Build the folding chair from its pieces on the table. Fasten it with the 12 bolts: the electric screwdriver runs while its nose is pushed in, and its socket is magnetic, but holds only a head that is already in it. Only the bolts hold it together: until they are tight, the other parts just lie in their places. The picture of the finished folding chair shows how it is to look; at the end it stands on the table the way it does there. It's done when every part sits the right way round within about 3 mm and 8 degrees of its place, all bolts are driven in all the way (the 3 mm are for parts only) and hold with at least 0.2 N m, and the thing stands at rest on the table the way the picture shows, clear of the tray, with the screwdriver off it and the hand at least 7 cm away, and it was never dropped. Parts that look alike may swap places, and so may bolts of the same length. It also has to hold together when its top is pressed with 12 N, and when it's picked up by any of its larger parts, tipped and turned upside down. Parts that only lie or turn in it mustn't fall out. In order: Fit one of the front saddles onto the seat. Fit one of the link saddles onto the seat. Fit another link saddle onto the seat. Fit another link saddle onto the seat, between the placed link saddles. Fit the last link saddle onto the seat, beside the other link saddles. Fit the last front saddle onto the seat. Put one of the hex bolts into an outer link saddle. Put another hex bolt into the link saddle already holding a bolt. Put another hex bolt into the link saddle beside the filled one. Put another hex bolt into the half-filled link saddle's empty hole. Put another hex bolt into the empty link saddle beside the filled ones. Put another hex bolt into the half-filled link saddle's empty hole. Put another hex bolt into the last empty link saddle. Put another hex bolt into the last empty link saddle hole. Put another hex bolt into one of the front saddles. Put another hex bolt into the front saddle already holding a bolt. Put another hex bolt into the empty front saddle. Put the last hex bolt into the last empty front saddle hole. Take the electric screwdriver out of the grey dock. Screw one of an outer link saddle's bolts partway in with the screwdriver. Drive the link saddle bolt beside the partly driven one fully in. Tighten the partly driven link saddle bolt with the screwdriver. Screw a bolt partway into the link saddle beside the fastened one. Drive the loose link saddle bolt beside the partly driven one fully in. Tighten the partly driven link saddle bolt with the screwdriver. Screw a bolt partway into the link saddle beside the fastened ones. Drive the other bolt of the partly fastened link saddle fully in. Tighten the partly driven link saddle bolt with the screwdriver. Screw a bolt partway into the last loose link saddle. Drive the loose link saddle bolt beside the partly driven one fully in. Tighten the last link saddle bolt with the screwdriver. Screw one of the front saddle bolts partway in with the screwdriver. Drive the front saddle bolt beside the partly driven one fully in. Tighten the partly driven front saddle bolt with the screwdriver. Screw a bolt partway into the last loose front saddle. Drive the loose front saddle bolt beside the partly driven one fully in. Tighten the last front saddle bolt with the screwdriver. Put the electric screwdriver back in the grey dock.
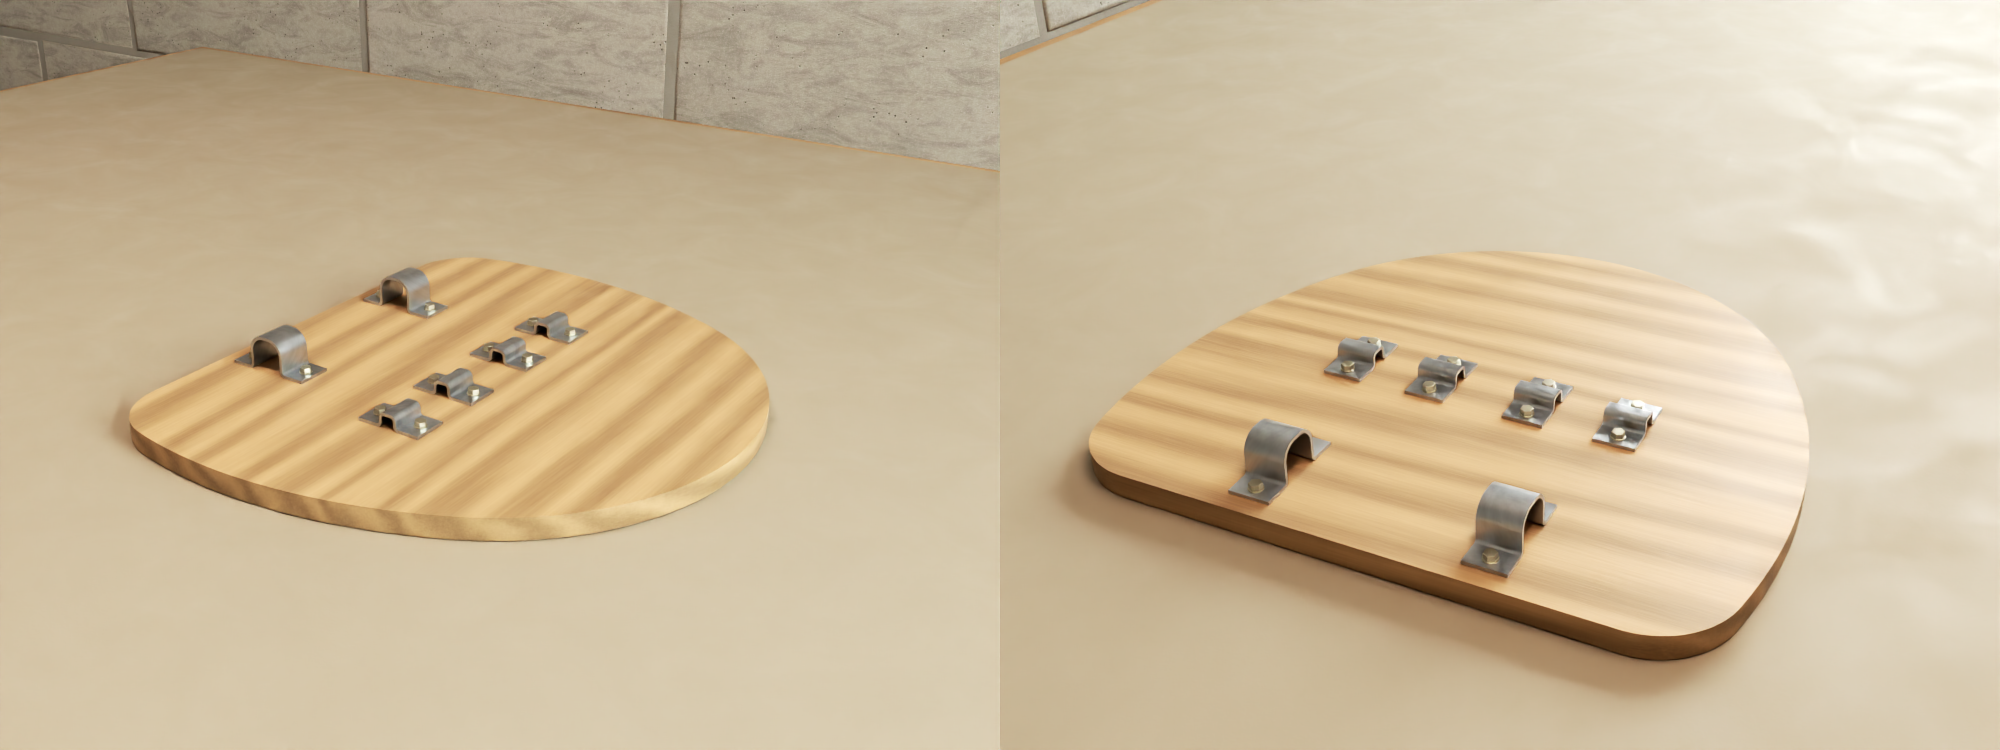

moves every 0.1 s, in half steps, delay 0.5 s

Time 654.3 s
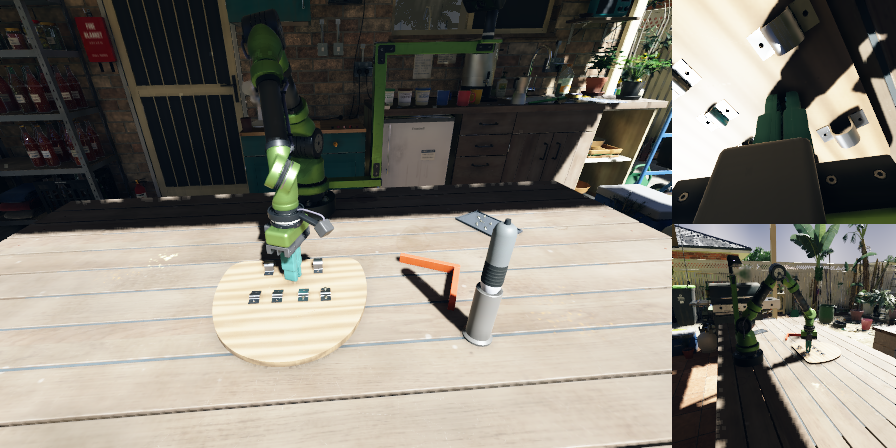C527 R475601384501600500535500594020e463486434

hold
hold
hold
hold
hold
hold
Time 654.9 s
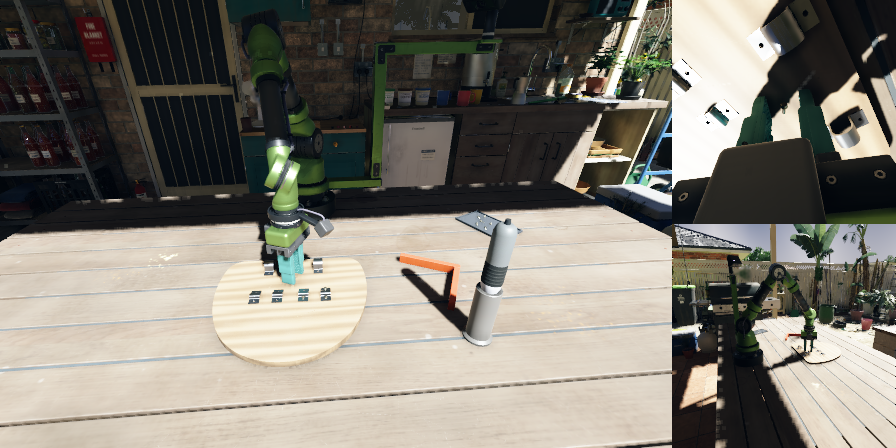C527 R474601384501600500535500594028e463486434

hold
hold
hold
hold
hold
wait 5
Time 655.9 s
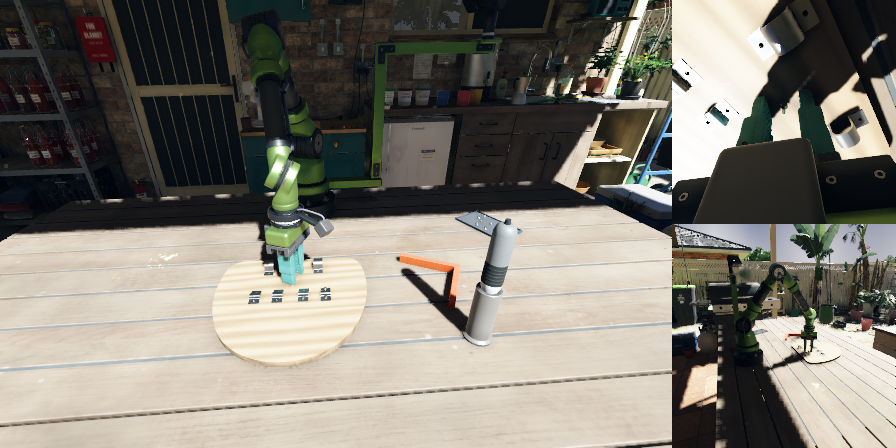C527 R474601384501600500535500594028e463486434

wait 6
R501496498498502496500
R504492498495504488503
R508490497488506471500
R511488494480508453500
R510488495473510439497e396516542
R505490497470510437500e381532544
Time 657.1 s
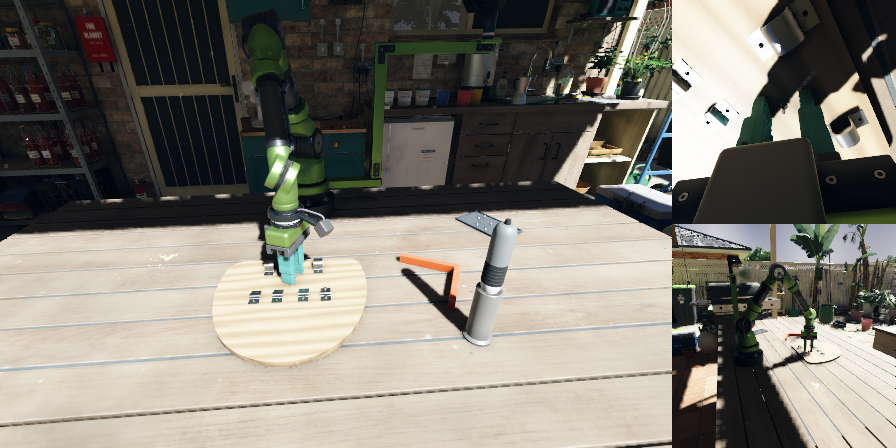C527 R475601384501600500536500593028e463486435

R500492497472510444500e400536535
R498494499477508453500e442528518
R498496499479506457500e469522499
R497496500476508455500e468528491
R497496500470510449500e458544484
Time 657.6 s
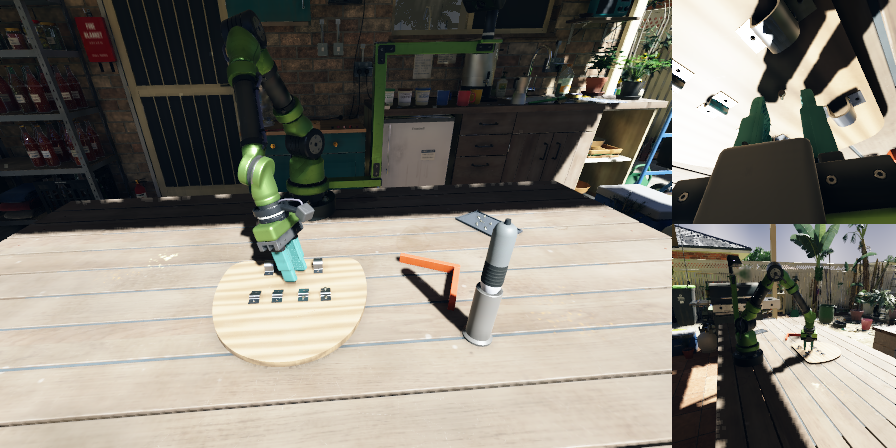C527 R477598383537591483542500591031e442488444

R493496499470510452500e455552482
R494498498477508466500e464546484
R497500500486504482503
R500500500494500492500
hold
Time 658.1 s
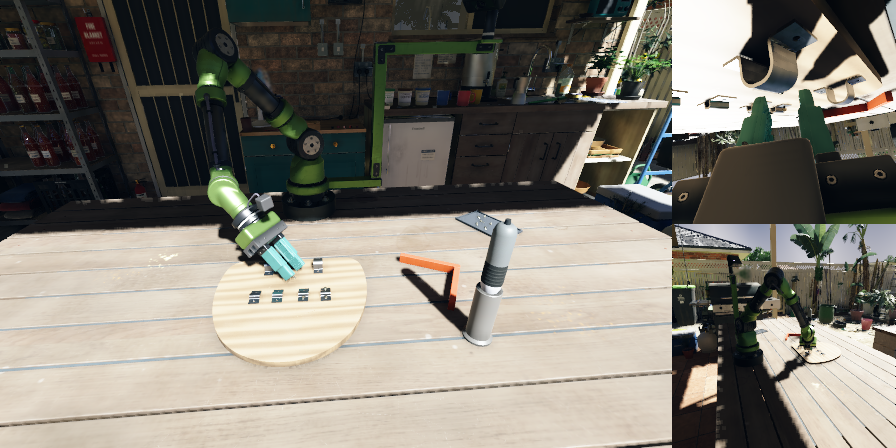C527 R476597383570561462549499587028e430497444

R500500500500500500497
hold
R500500500500500500497
hold
hold
